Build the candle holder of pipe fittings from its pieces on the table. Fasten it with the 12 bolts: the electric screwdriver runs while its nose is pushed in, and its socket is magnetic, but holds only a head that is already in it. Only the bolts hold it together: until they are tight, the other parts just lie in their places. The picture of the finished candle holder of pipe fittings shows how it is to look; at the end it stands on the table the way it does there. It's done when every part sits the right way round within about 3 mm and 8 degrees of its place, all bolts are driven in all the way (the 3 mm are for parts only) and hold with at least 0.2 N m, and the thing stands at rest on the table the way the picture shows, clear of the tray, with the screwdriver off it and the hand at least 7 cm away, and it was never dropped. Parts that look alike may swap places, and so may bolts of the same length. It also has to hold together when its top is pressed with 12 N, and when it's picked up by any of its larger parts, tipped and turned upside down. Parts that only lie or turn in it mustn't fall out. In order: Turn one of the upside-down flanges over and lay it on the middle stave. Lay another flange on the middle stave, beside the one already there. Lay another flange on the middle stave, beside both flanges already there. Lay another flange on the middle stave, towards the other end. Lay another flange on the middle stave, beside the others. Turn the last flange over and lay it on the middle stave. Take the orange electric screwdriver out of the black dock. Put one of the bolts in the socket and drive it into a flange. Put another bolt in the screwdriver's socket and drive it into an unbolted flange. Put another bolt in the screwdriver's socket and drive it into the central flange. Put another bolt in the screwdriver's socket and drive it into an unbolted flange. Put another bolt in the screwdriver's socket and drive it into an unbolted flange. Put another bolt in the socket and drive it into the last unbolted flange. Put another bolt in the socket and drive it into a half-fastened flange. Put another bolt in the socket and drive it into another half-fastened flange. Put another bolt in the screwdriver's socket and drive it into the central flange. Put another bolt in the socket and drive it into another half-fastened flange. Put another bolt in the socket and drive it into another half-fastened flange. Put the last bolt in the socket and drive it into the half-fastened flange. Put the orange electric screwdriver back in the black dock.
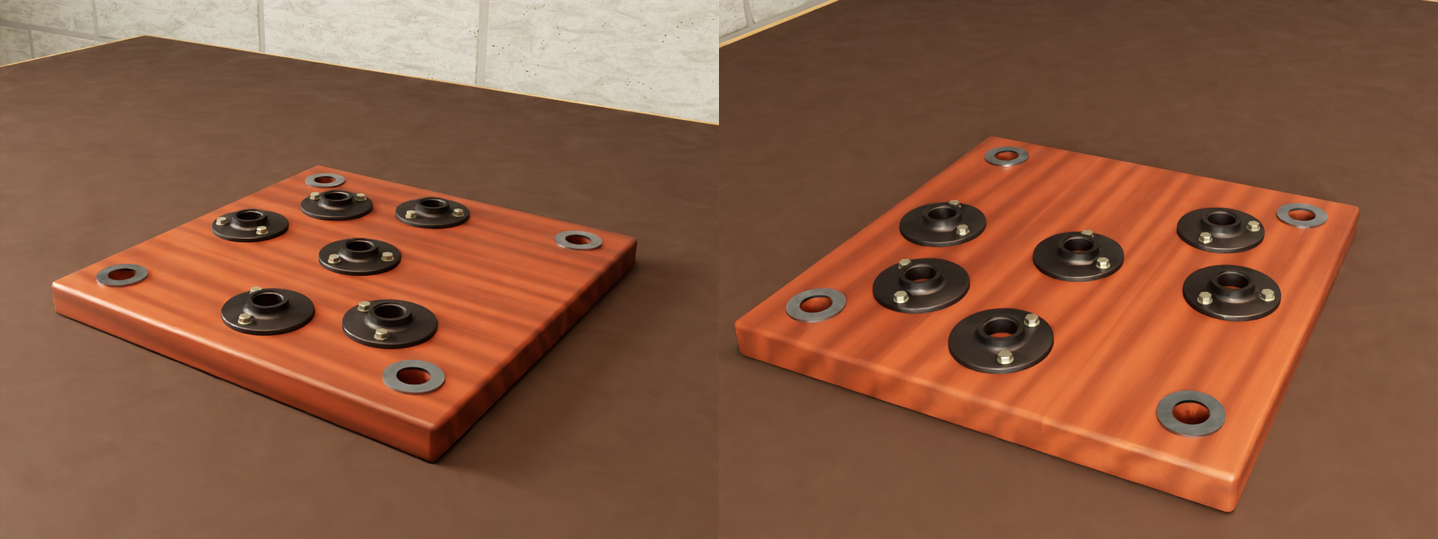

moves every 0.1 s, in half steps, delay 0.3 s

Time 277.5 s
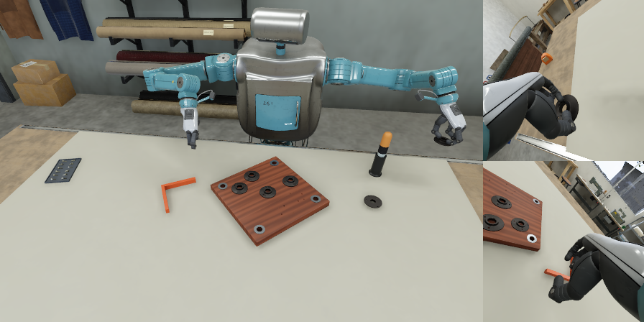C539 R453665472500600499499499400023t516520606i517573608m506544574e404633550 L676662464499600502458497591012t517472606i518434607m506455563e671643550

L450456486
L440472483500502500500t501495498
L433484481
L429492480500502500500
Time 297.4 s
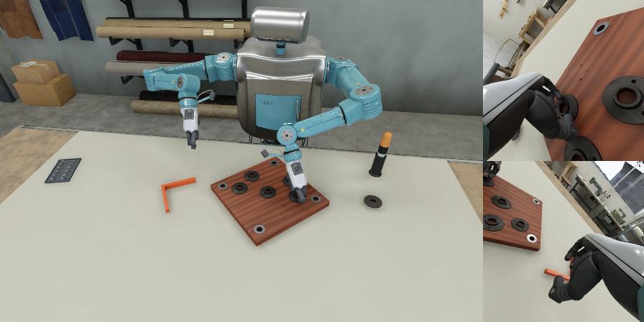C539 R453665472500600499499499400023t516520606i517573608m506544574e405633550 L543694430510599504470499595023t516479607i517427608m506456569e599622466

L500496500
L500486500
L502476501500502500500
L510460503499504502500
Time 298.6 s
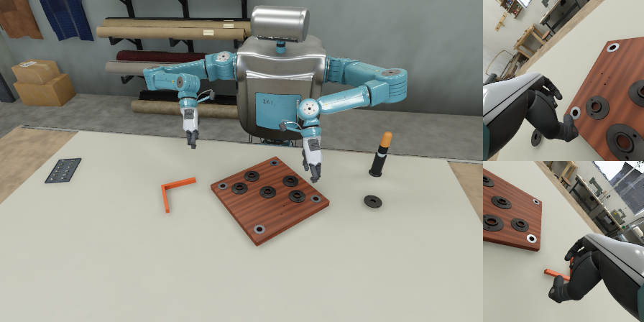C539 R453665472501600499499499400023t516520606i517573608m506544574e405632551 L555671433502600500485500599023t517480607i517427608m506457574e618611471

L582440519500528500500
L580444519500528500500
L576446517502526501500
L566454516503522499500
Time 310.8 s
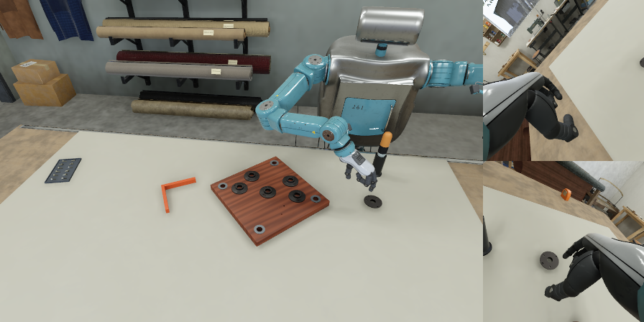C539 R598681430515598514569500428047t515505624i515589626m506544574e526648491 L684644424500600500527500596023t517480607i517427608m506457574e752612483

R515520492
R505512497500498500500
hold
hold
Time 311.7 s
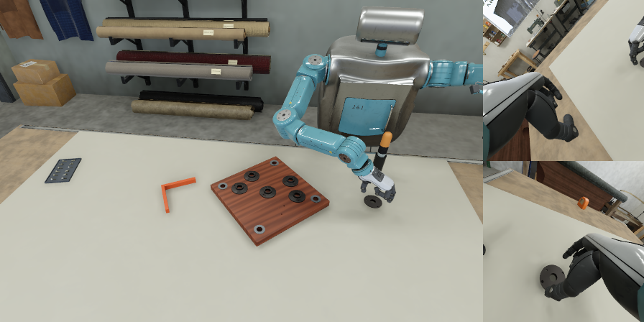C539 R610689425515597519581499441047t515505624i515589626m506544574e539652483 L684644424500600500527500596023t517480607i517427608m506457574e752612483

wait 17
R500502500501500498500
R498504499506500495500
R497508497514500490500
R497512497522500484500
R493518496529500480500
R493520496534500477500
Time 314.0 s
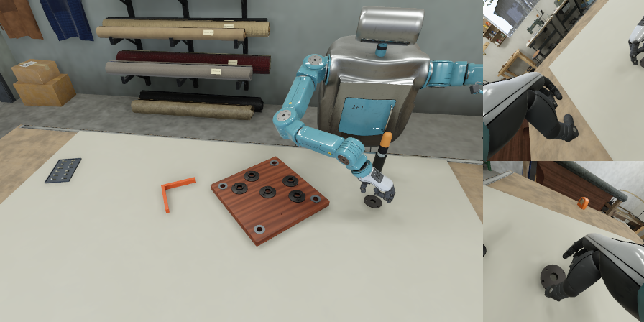C539 R610690425517596522581499441047t515505624i515589626m506544574e539652483 L684644424500600500527500596023t517480607i517427608m506457574e752612483

R495522496529500480500
R497522497522500484500
R497520497516500490500
R499518497
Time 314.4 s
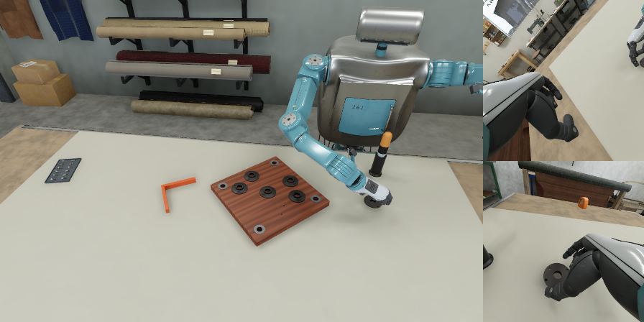C539 R609693425532585542581499441047t515505624i515589626m506544574e545655482 L684644424500600500527500596023t517480607i517427608m506457574e752612483

R500512500
R498506499500500500500
R498502499t500506500i500495500
Rt499510500i500490500
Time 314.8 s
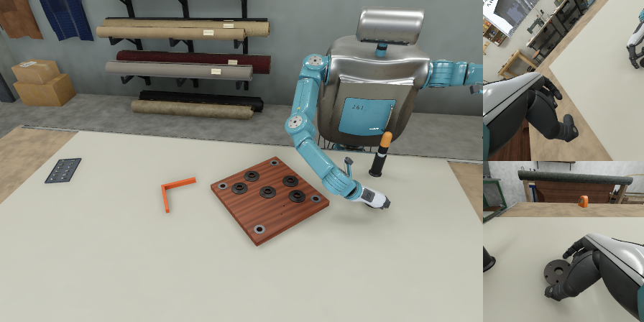C539 R609697425537579550581499441047t515505624i515589626m506544574e551656480 L684644424500600500527500596023t517480607i517427608m506457574e752612483

R500502500t499501500i500500499
Rt499505500i500497500m500500499
Rt499509500i500493500m500500497
Rt500512499i501488500
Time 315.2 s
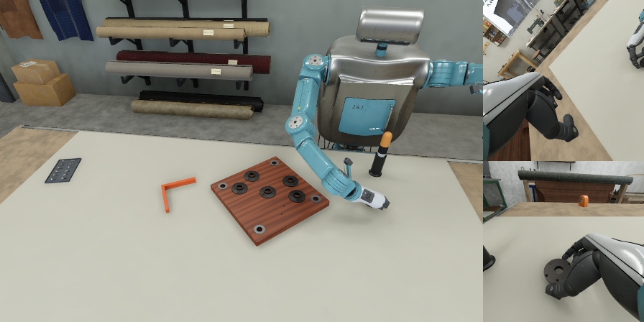C539 R609697425537579550581499441039t516510625i515583626m506544574e551656480 L684644424500600500527500596023t517480607i517427608m506457574e752612483

Rm500500497
Rt500513499i501489499m500500497
Rm500500497
Rt499512499i500488499m500500497
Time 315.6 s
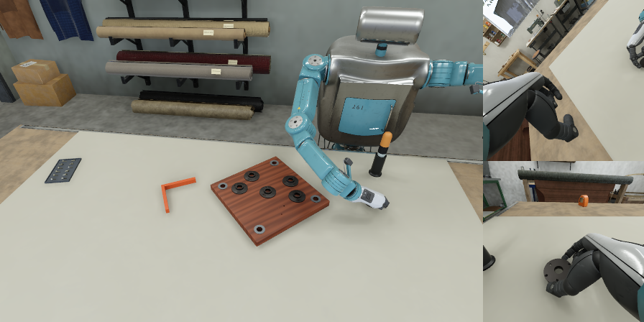C539 R609697425537579550581499441036t516512625i515582626m506544571e551656480 L684644424500600500527500596023t517480607i517427608m506457574e752612483

R500498500497500501500m500500497
R500496500494500505500m500500497
R498488499484500510500m500500497
R494480498474498515500m500500497e459486510
R490476497464496520500m500501498
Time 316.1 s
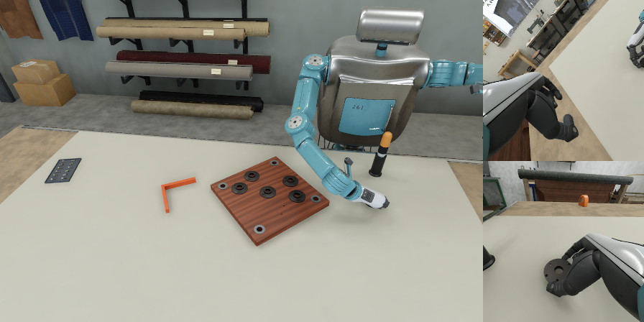C539 R609697425536580549581499441036t516512625i515582626m506544567e551656480 L684644424500600500527500596023t517480607i517427608m506457574e752612483

R487478496458492527500m500501498
R485482495456492528500
R485486493454492527500t501513499
R485490493454492527500
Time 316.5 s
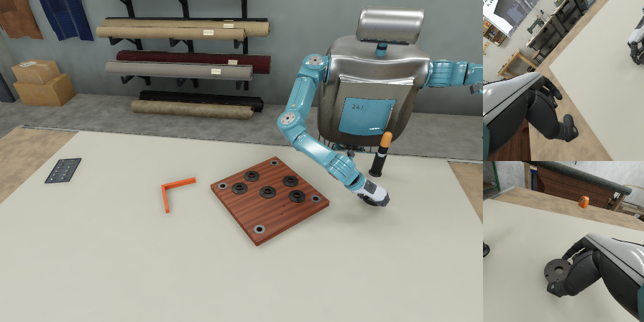C539 R607694424523592531582498443036t515512625i515582626m506544563e543654482 L684644424500600500527500596023t517480607i517427608m506457574e752612483

R487492494452492527500
R490496493452494525500
R490500493452494525500
R489502495452496525500
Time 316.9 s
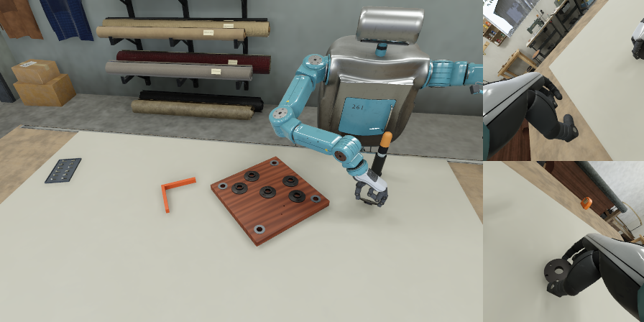C539 R603692421501600498586498449036t515512625i515582626m506545563e535651485 L684644424500600500527500596023t517480607i517427608m506457574e752612483

R489504495451496524500
R490504493451494524500
R490504491452494525500
R491506495457496522500
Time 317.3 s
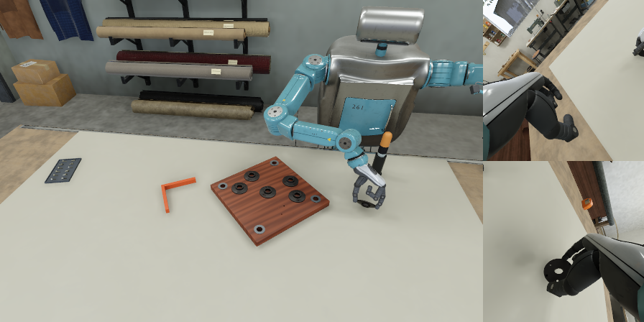C539 R600691418483591463588498453036t516512625i515582626m506545563e530651489 L684644424500600500527500596023t517480607i517427608m506457574e752612483

R494506498466498516500e495522515
R498508506477498512500
R504506514
R509506519497500501500
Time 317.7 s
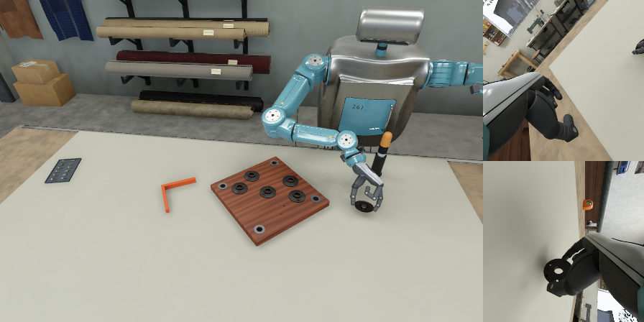C539 R597692416471571436590498457036t516512625i515582626m506545563e528656493 L684644424500600500527500596023t517480607i517427608m506457574e752612483

R510508522
R510512522
R511516520
R509518518
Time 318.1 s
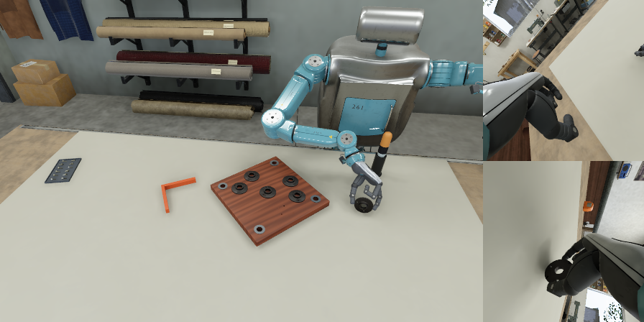C539 R598693419468565431590498457036t515512625i515582625m506545563e528659495 L684644424500600500527500596023t517480607i517427608m506457574e752612483

R506516514
R503512509
R502508507t501511499i501490499
Rt500505500i500495500
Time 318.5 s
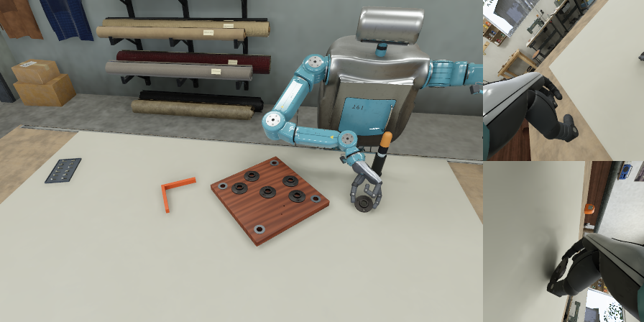C539 R600696423468565431590499457036t515512625i515582626m506545563e529662496 L684644424500600500527500596023t517480607i517427608m506457574e752612483

Rt500499500i500501500
hold
Rt500498500i500502500
Rt500497500i500503500m500500501
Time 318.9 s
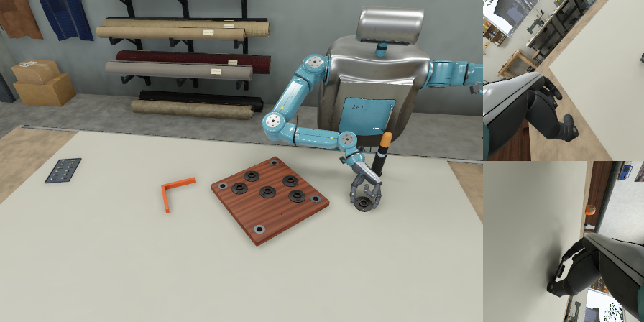C539 R601698424468565431590499457037t516512625i514582626m506545563e529664497 L684644424500600500527500596023t517480607i517427608m506457574e752612483

Rt500493500i501506500m500499505
Rm500499506
Rm500500506
Ri500501500m500500506
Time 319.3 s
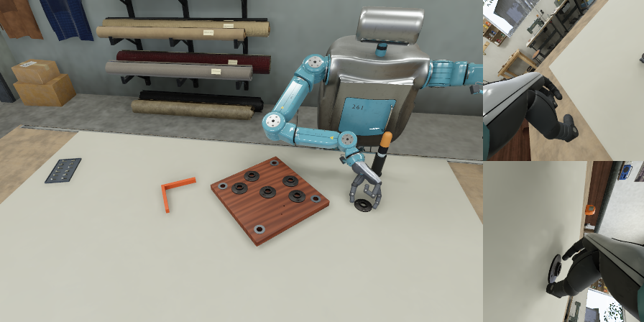C539 R601698424468565431590499457040t515510625i514585626m506545563e529664497 L684644424500600500527500596023t517480607i517427608m506457574e752612483

Rm500500506
R501498498502500501500
R501494498505500497500
R497484495518500491500
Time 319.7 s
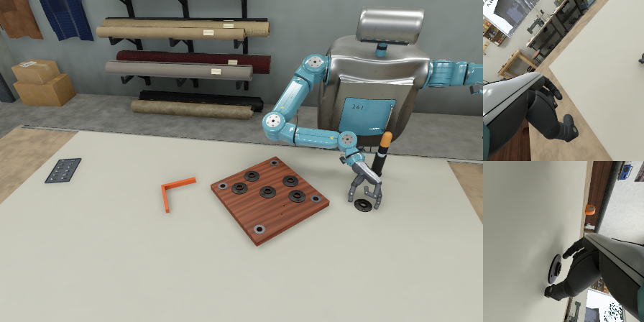C539 R601698424468565431590499457047t516504625i515589626m506544571e529664497 L684644424500600500527500596023t517480607i517427608m506457574e752612483

R494474492531500487500
R495468490543500482500
R495466490551500476500
R495468490556500474500
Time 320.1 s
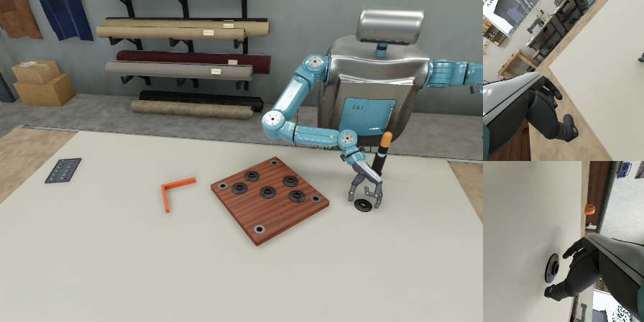C539 R600695423471572437590499457048t516504625i515589626m506544574e528661496 L684644424500600500527500596023t517480607i517427608m506457574e752612483

R497472489556500474500
R499474491552500474500
R498478493546500479500
R499486496534500484500
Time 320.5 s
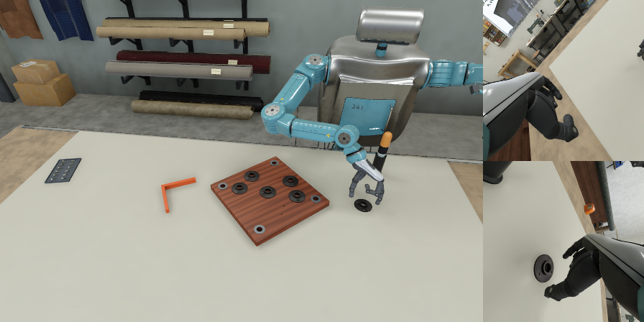C539 R600689422486594468590499457048t516504625i515589626m506544574e528650490 L684644424500600500527500596023t517480607i517427608m506457574e752612483

R501492498520500489500
R500498500509500497500
hold
hold
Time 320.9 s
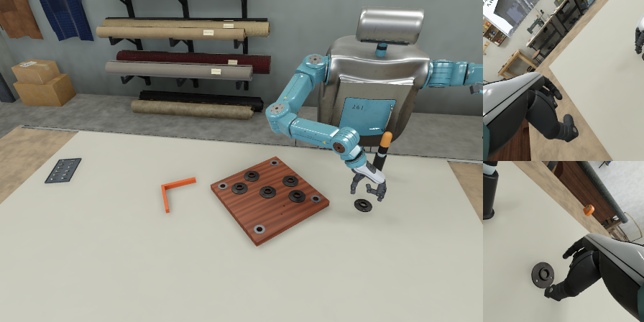C539 R600686422500600497590498457048t516504625i515589626m506544574e532647486 L684644424500600500527500596023t517480607i517427608m506457574e752612483

hold
hold
hold
hold
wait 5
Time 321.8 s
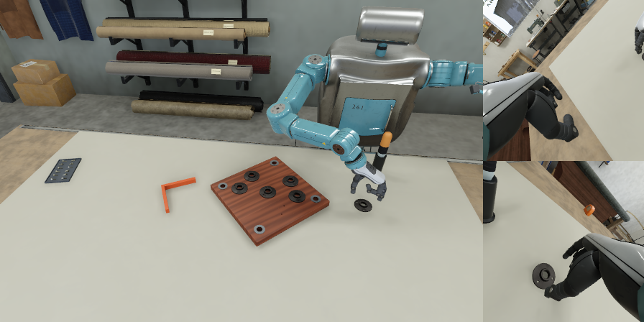C539 R600685422501600499590499457048t516504625i515589626m506544574e533647485 L684644424500600500527500596023t517480607i517427608m506457574e752612483

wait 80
Rt500498500i500503500
Rt500493500i500509500
Rt500487499i500514499
Rt500486498i500513498
hold
hold
hold
hold
